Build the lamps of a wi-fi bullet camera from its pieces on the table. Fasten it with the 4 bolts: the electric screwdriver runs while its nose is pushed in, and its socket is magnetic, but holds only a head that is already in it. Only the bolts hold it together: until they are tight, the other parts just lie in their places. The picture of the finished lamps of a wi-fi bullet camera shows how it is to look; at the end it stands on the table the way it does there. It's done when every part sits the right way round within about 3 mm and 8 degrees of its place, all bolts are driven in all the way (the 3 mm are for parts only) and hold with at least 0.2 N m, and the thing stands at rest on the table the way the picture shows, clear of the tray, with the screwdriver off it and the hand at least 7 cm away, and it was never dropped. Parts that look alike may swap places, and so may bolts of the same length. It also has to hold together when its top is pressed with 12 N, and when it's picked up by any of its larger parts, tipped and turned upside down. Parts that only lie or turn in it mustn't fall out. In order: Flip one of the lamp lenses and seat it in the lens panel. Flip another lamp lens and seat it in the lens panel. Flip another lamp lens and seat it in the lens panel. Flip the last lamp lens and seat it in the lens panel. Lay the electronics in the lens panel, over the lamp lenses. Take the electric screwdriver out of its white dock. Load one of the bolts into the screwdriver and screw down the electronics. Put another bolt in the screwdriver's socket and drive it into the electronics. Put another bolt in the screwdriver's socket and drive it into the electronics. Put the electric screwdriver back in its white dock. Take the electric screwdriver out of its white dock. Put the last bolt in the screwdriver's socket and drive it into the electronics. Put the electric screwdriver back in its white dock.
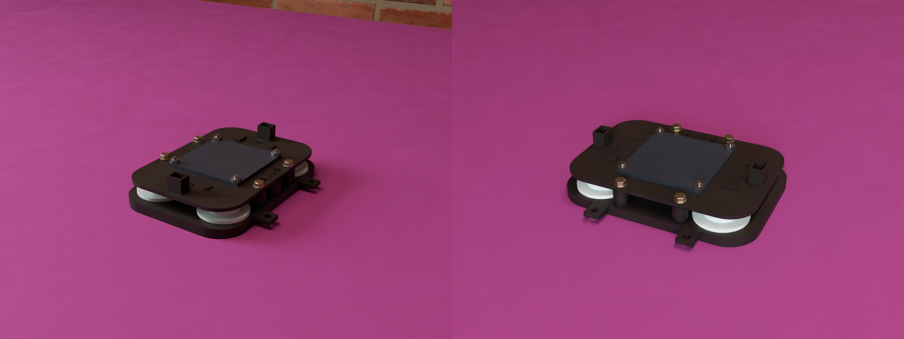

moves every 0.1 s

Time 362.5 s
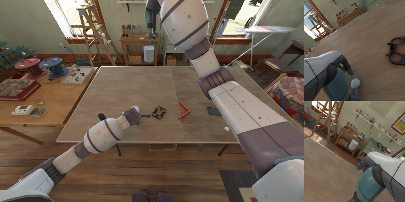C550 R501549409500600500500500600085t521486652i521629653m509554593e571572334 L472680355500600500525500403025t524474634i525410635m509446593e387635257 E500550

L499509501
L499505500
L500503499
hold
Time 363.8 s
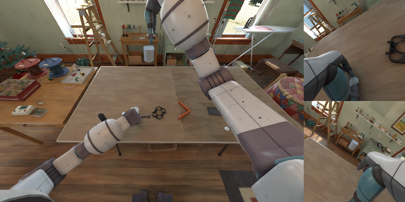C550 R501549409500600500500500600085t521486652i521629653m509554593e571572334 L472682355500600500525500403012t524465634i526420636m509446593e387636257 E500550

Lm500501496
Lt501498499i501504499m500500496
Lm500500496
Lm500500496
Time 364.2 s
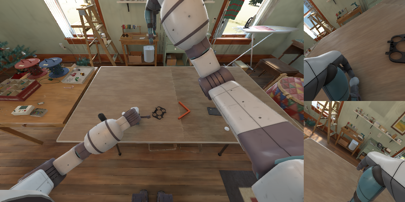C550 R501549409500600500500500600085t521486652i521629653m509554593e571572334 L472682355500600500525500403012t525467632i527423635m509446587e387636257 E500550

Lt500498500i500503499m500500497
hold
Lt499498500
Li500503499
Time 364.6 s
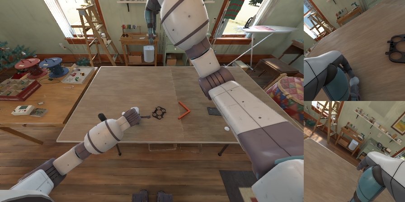C550 R501549409500600500500500600085t521486652i521629653m509554593e571572334 L472682355500600500525500403011t524465633i526423634m509446585e387636257 E500550

Lm500500499
hold
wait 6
Lt500498499
hold
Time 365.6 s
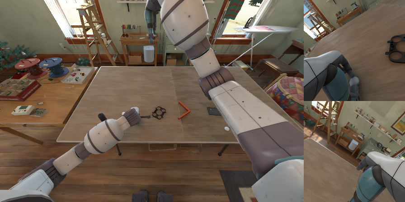C550 R501549409500600500500500600085t521486652i521629653m509554593e571572334 L472682355500600500525500403010t524465633i526423635m509446584e387636257 E500550

hold
Lt500499499
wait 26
R501501500e506498499 L500499500
R502503499501499502500t500503501i500491502e514499498 L500496500
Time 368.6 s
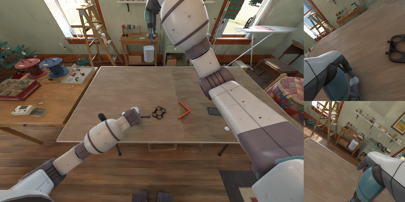C550 R502549409500600500500500600085t521486652i521629653m509554593e572572334 L472682355500600500525500403010t524465633i526423635m509446584e387636257 E500550

R505505497503497505500t500506501i500487502e525503495 L500490500
R508510495505495507500t500509501i500486501e531513490 L500484500
R512513493507493510500t500510500i500489500 L502476499500499499500
R514516491508492512500t500510500i500490500 L504472497499499496500
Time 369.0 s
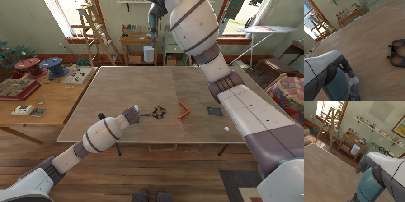C550 R504553407490599507493492599067t522496653i522613654m509554593e583577330 L472675355501600500526500403010t524465633i526423635m509446584e387635258 E500550

R515518490508491513500t500510500i500490497 L509470495499500492500
R514516489508491514500t500510500i501489491 L513467494499500489500e497498501
R513516489508491514500t500510499i502490486 L517463493499499485500
R513517490509491513500t500510495i502491485 L519461492499499483500
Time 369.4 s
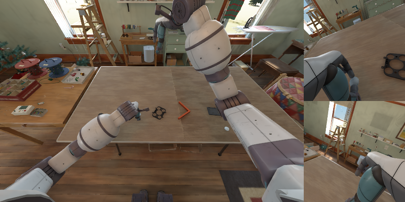C550 R509559403470594517483478596046t522509653i523597645m509554593e595595318 L478661352517598499526494404010t524465633i526423635m509446584e386634258 E500550

R513518491509490513500t501511487i502492490 L520461490499499482500e500502496
R514519491509490514500t502511482i501491496 L520462490499499481500
R515519492508491514500t502509486i501497499 L520462490499500481500
R516518492508491514500t501508493i501497500 L522462489499500481500
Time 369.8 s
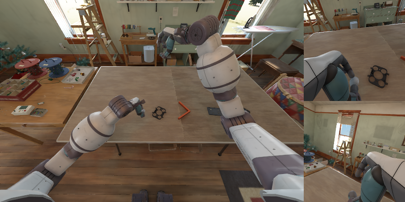C550 R514566399451584523476461589027t524524635i525587636m509554593e604611303 L488644348543590498524486404010t524465633i526423635m509446584e387636256 E500550

R515518492509491514500t500509498i500497500 L523463490499499481500
R516520493509491513500t499498502i500498499 L523466494499499481500
R515520493509491513500t500498501i500496499m500500497 L523467499499499482500
R514520493509491514500t501502498i501493498m500499496 L522470506499499482500e516508503
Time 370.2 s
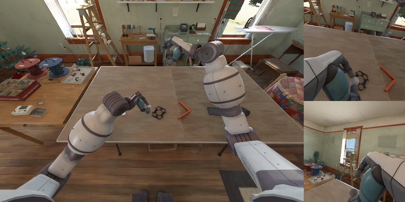C550 R520573396433570526473445579022t524527635i525584635m509554592e609623287 L498627345566575498521479404010t524465633i526423635m509446584e393640254 E500550

R514521493508490514500m500499496 L522473515499500481500
R514521494508490514500t501505497m500500496 L522476524499500481500
R514520496509491514500t499502500i499505501m500501504 L522478531499499481500
R514520496509491514500t499501501 L522481534499498481500t499499499
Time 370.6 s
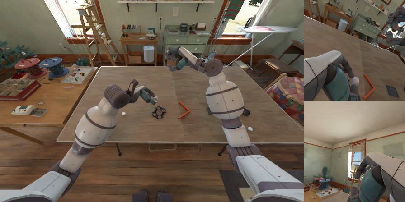C550 R524579393419554524475432569014t525532632i526578633m509554588e608633274 L508617352582557497515473405010t524465633i526423635m509446584e402643258 E500550

R514519494508491514500 L522482534499499481500
R513520492508490513500i500501501 L522482534500499481500
R512520492509490513500 L521483534500498481500
R511520493509490514500 L521483534500498481500
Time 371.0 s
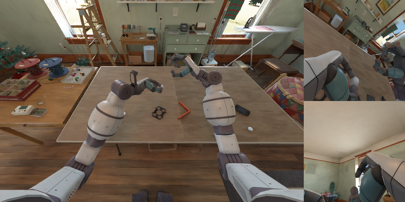C550 R531587389407532518482418555016t524532633i526584635m509554593e596642267 L519606368596529497507468406010t524465633i526423635m509446584e416646264 E500550

R511520494509490514500 L522482535499498481500
R511520494509490513500 L522483533499498483500e530501514
R511520494508491512500 L519487527500498486500e515496514
R510518494507491511500 L513492520500498490500e503495512
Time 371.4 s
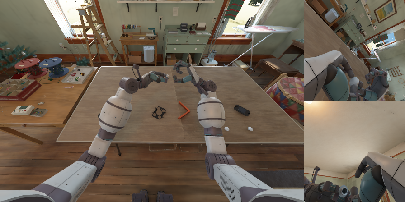C550 R536594386401512508493409542016t524532633i526584635m509554593e583646267 L528598382600505498500466406010t524465633i526423635m509446584e426646270 E500550

R507514495506492510500 L507496511500499494500
R504510497505494507500 L503500505
R502505498
R501502499501498501500 L500500500500499500500
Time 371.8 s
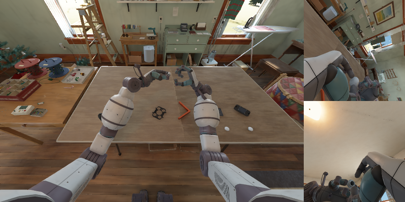C550 R538598384400501501500406535016t524532633i526584635m509554593e578646270 L530597385600500498498466406010t524465633i526423635m509446584e427645272 E500550

hold
L500500500
Lt501499499
hold
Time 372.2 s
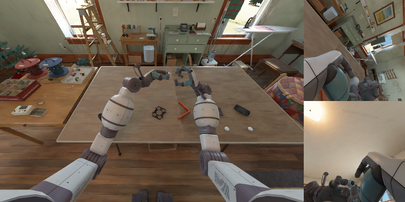C550 R538598384400501500500406534016t524532633i526584635m509554593e578646271 L530597385600500499499466406010t524465633i526423635m509446584e428646272 E500550

hold
hold
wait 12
R499499500
R496498502e503499501
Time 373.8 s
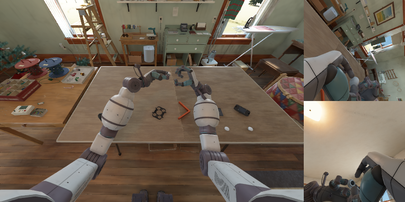C550 R538598384400501500500406535016t524532633i526584635m509554593e578646271 L530597385600500499499466406010t524465633i526423635m509446584e427645272 E500550

R493496504500500501500e506498502
R490495505500501501500e508497502
R489494505
R489494504
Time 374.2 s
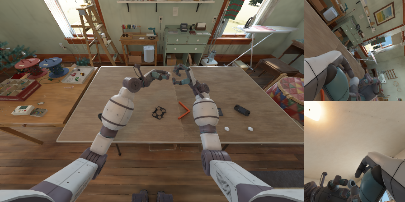C550 R535597386400500501500406535016t524532633i526584635m509554593e580645272 L530597385600500499499466406010t524465633i526423635m509446584e427645272 E500550

R490496502
R493498501
R495499500
R497499500
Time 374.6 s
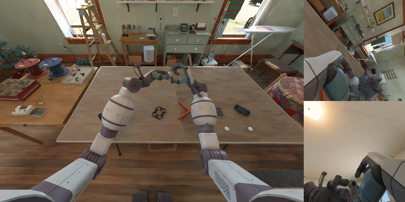C550 R531595386400500501501406535016t524532633i526584635m509554593e579645272 L530597385600500499499465406010t524465633i526423635m509446584e428646272 E500550

R498499500
Lt499499499
Rt500503500i500497500
Rt500505500i500495500
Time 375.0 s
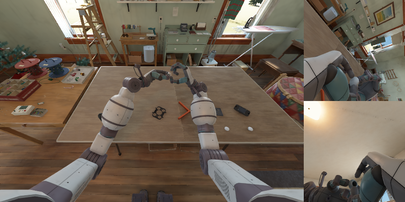C550 R530595387400500501501406535016t524533633i526583635m509554593e578645272 L530597385600500499499466406010t524465632i526423635m509446584e428645272 E500550

Ri500495500
Ri501495500
Ri501495500
Rt500497500i500495500
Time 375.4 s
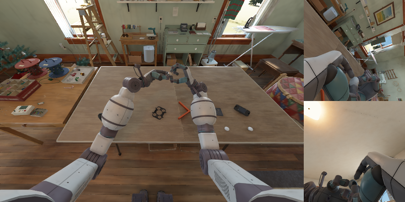C550 R530595387400500501501406535008t524537633i527576635m509554593e578645272 L530597385600500499499466406010t524465632i526423635m509446584e428645272 E500550

Ri500495500
Rt501500500i500499500
Rt501504499i501498499m500500498
Rt501507498i501496498m500499496
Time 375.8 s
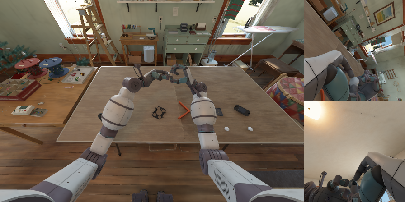C550 R530595387400500501501406535007t524537633i527573635m509554593e578645272 L530597385600500499499466406010t524465632i526423635m509446584e427645272 E500550

Rt500507498i501495498
Rm500500496
Rt500507498i500495498m500500496
Rm500500496
